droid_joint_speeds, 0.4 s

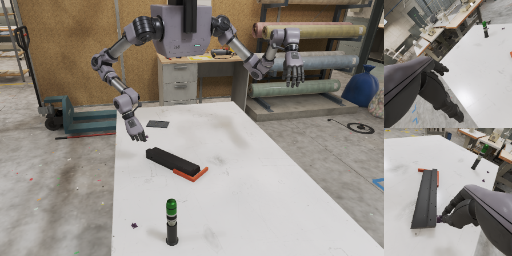R joints -53 34 126 28 -38 22, 185 -311 133, -17 30 -94, 99 2 -17, 0, tips 15 40 124, 21 51 126, 5 44 68, -11 41 61, -27 38 55. L joints 26 36 123 55 -103 0, 500 331 460, 0 0 -100, -87 50 0, 96, tips 15 12 123, 26 -105 124, 5 -106 125, -16 -106 122, -40 -102 103. Torso joints 605. Base. Camera 1400 -666 831, -79 42 -45, 46 89 2

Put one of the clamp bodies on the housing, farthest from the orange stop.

[0.10, -0.18, -0.13, 0.10, -0.01, -0.26, 1.00, 0.000, 0.000, 0.000, 0.000, 0.000, 0.000, 0.000, 0.000, 0.000, 0.000, 0.000, 0.000, 0.000, 0.000, 0.000, 0.00, 0.00, 0.00, 0.00, 0.00, 0.00, 0.00, 0.000, 0.000, 0.000, 0.000, 0.000, 0.000, 0.000, 0.000, 0.000, 0.000, 0.000, 0.000, 0.000, 0.000, 0.000, 0.000, 0.000, 0.000, 0.000]
